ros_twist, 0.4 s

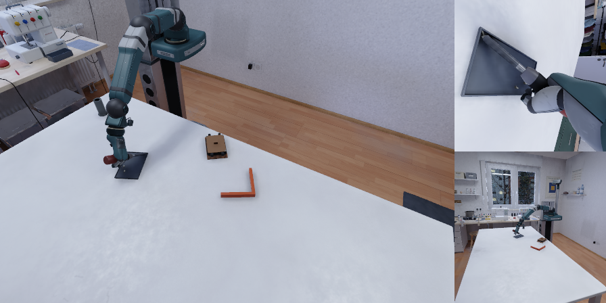R 237 -737 33, -46 -42 -78, 87 -40 -29, 0, tips 35 65 102, 20 40 65, 6 40 64. Base. Camera 942 -1101 780, -31 63 -71, 89 46 2

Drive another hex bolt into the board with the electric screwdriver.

twist: {linear: {x: 0.036, y: -0.014, z: 0.001}, angular: {x: 0.01, y: 0.13, z: 0.22}}
gripper: {position: 0.000}
thumb: {thumb_x: 0.000, thumb_y: 0.000, thumb_z: 0.000}
index: {index_x: 0.000, index_y: 0.000, index_z: 0.000}
middle: {middle_x: 0.000, middle_y: 0.000, middle_z: 0.000}
cmd_vel: {linear: {x: 0.000, y: 0.000}, angular: {z: 0.000}}
